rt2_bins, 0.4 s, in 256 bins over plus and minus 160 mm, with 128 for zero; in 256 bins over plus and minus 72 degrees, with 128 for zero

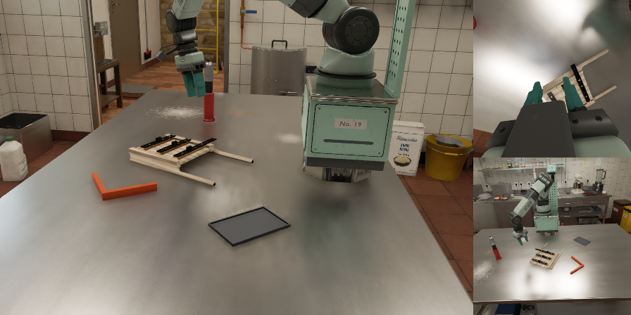R 435 -166 163, -21 6 -98, -70 68 20, 43. Camera 167 1158 469, 9 -93 -36, -99 -11 3

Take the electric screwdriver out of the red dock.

0 136 64 162 137 124 157 92
